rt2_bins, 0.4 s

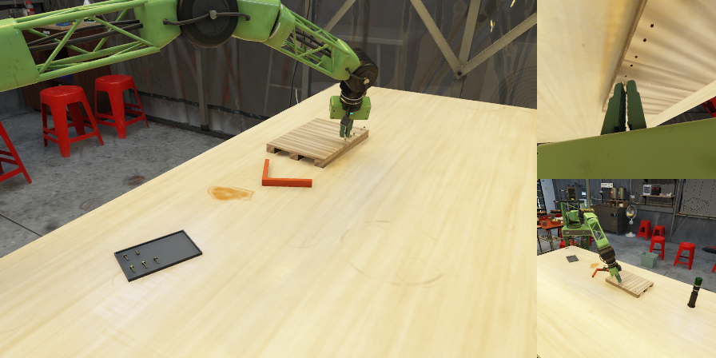R 1143 431 51, 9 37 -93, -97 25 1, 6. Base. Camera 645 -668 506, 20 87 -45, 97 -23 0

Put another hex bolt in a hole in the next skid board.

0 127 126 121 128 128 128 255 128 128 128
